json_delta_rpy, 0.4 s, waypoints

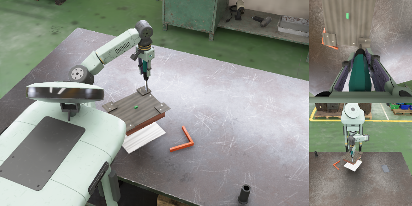R 751 -10 327, 0 -1 -100, 42 91 0, 27. Base. Camera -530 -610 1448, 67 29 -69, 39 -92 -1

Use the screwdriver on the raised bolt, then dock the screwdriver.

{"arm": {"position": {"x": 0.0, "y": 0.0, "z": -3.0}, "rotation": {"roll": -0.1, "pitch": 0.2, "yaw": -0.1}, "grip": 0.00}, "base": {"forward": -0.1, "left": -0.1, "turn_left": 0.0}}
